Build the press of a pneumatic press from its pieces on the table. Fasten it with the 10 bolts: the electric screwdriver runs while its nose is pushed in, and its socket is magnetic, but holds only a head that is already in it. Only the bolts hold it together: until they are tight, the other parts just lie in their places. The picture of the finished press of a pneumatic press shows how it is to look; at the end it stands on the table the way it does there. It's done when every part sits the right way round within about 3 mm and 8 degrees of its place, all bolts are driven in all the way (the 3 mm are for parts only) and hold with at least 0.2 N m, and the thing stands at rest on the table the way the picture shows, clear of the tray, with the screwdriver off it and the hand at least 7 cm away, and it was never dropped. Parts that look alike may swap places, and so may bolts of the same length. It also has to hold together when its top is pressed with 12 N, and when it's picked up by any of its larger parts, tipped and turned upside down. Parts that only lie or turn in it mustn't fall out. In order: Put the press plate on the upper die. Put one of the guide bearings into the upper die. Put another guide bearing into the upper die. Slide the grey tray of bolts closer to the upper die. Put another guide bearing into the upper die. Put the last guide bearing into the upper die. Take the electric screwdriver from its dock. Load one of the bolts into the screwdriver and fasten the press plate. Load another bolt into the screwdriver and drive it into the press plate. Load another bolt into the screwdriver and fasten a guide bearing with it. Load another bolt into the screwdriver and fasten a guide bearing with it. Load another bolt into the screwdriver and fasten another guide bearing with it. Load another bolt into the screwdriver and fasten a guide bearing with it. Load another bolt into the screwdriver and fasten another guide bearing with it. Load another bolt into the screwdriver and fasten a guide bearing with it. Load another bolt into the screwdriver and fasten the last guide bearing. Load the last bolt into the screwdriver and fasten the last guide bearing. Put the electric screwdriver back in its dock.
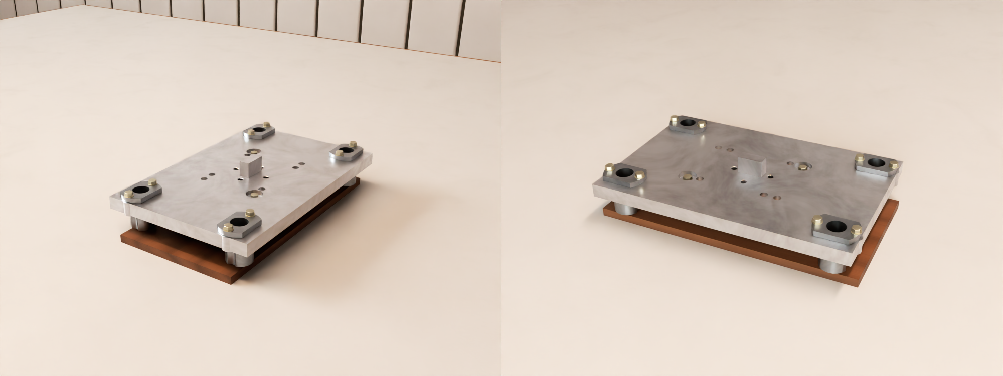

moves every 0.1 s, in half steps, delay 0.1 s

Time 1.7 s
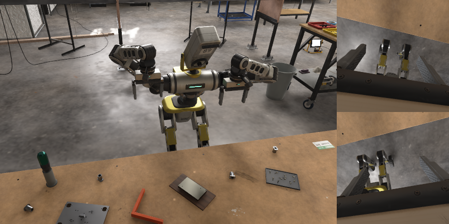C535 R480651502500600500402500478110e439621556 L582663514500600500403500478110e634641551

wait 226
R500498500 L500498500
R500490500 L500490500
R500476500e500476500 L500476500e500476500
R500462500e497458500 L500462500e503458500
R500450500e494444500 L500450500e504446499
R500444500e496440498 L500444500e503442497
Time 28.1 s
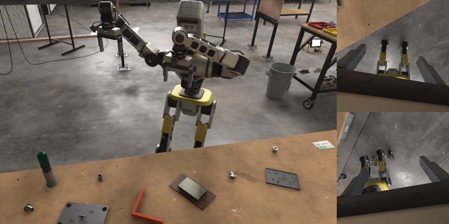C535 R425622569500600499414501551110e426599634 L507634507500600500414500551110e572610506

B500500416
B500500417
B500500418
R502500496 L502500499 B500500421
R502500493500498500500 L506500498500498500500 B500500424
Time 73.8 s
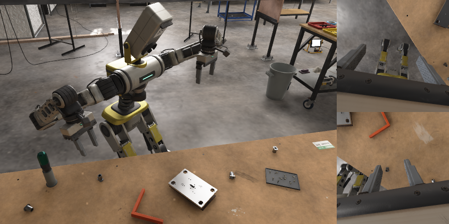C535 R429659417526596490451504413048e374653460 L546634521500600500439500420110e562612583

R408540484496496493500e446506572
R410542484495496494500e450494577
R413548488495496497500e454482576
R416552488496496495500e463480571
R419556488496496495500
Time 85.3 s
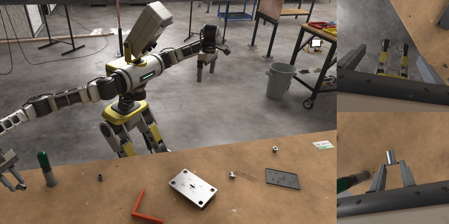C535 R372693400543589486470499405029e365654477 L549634527501600500446500416110e562612591

R554498474500490500500 L512500532500492500500 B500500549
R553498479500490500500 L509500532500492500500 B500500557
R549500484500492500500 L506500529500492500500 B500500564
R545500488500494500500 L504500526500492500500e496498527 B500500570
R538500492500494500500 L501500523500492500500 B500500575
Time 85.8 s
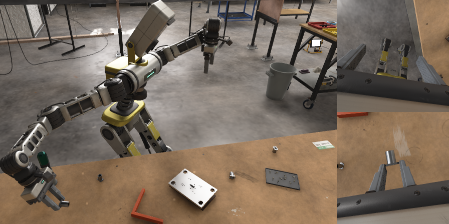C535 R423693383546589499500500400029e390653455 L555634557501600500472500404110e552612621

R533500495500494500500 L500500518500494500500 B500500578
R524500498 L499500514 B500500580
R517498499499498498500 L499500511501498502500 B500500581
R508498501 B500500579
R500500500 L500500500 B500500577
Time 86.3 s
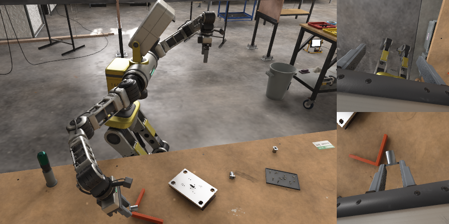C535 R483692383544589514532499405029e426653439 L550634590500600500505500400110e529613650

R490500498 L500500494 B500500573
R482500497500502500500 L502500490500502500500 B500500567
R474500494500504500500 L507500486500504500500 B500500560
R468500490500506500500 L508500482500506500500 B500500553
R464500486500508500500 L510500481500506500500 B500500544
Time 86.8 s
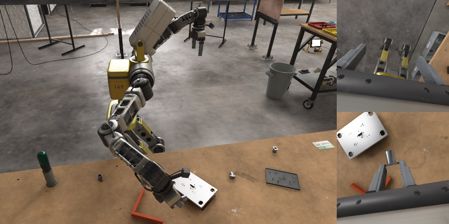C535 R520692393539589523552499415029e454653437 L542634610500600500527500404110e507612664

R457500484500508500500 L512500477500508500500 B500500535
R451500479500508500500 L515500474500508500500 B500500524
R446500477500508500500 L515498471500508500500 B500500513
R444500477500508500500 L515500471502510499500 B502500504
R451500479500508500500 L515500474502510499500 B507500500
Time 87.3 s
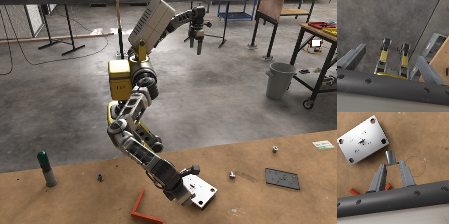C535 R522693394539589523553499415029e458653439 L542634611500600500528500404110e503612663

R467500486500506500500 L513500481500506500500 B515500500
R485500495501504502500 L508500491 B525500500
R493500498 L505502496499502498500 B534500500
B542500500
B548500500
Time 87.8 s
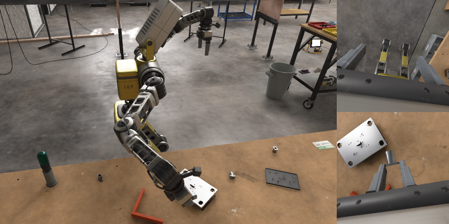C535 R526693394540589522549500413029e464653442 L555634610501600500523500403110e515611662

B554500499
B560500499
B565500500
B568500500
B570500500
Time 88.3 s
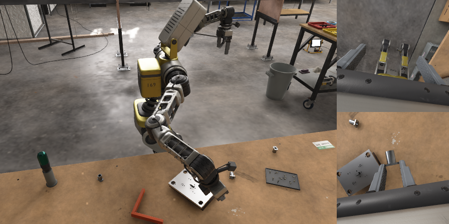C535 R557693401540589522549500413029e493653449 L586634617501600500523500403110e544611669

B571500499
B570500499
B569500499
B567500500
B564500500
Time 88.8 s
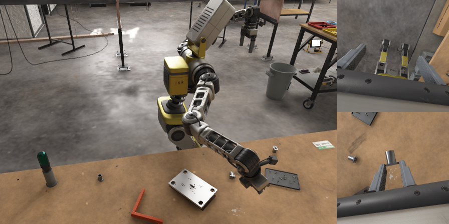C535 R593693410540589522549500413029e530653457 L623634625501600500523500403110e581611677

B559500500
B554500499
B548500499
B540500500
B532500500
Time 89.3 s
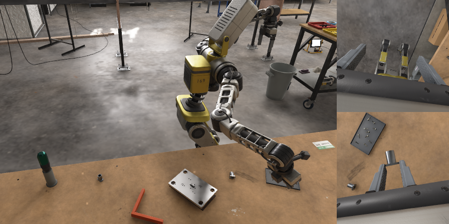C535 R624693417540589522549500413029e564653465 L654634632501600500523500403110e616611685

L497498500500500500500 B524500500
B516500500
hold
R494498500 L497500497 B501500495
R482498494499502498500 L501498492500502500500 B499500486
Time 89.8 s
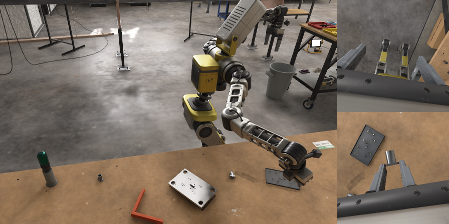C535 R630692418540589522548500412029e570653467 L661634634501600500522500402110e623611686

R467500489499506498500 L508500482500506500500 B500500475
R453502485500508500500 L512500474500508500500 B501500465
R446500486500510500500 L511500470500508500500 B501500455
R444500487500510500500 L511500470500508500500 B500500447
R447500490500508500500 L509500471500508500500 B500500439
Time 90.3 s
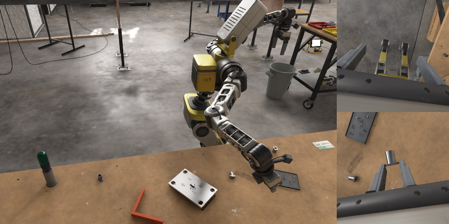C535 R593692409544589512529499404029e548653471 L668634614500600500502500400110e639611672

R452500493500508500500 L506500474500508500500 B500500432
R458500497500508500500 L505502475500508500500 B500500426
R462500501500506500500 L502500480500506500500 B500500423
R471500503500504500500 L500500484500504500500 B500500421
R481500503 L499500490500504500500 B500500420
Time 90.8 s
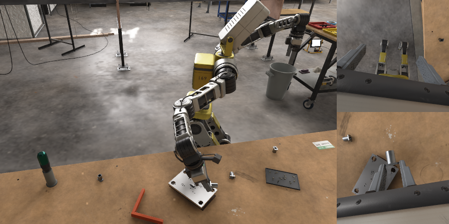C535 R533692412546589497496499400029e514653485 L671634580500600500469500405110e660610644

R487500503500502500500 L500500494 B500500420
B500500422
R504500499 L501500502 B500500425
R513500494500498500500 L502500506499498498500 B500500430
R521500490501496502500 L505500512499496498500 B500500436
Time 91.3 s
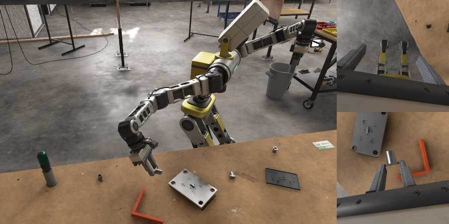C535 R484693430543589484467499406029e487653505 L665634551500600500442500418110e672610616

R528500487501494502500 L507500518500494500500 B500500444
R534500481500494500500 L508500522500494500500 B500500452
R540498476500492500500 L510500523500494500500 B500500462
R542498472500492500500 L511500525500492500500 B500500472
R545500469500492500500 L515500527500490500500 B500500482
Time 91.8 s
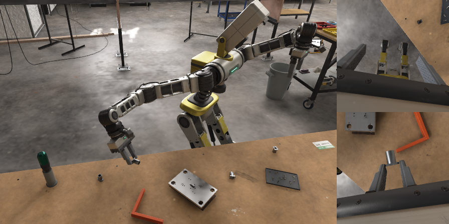C535 R467692440541589480457500410029e476653516 L660634542501600500434500425110e677611604

R549500468500490500500 L515500530500490500500
R548500470500490500500 L515500530500492500500
R539498475 L512500524500492500500
R524500485499496498500 L507500515
R510500494
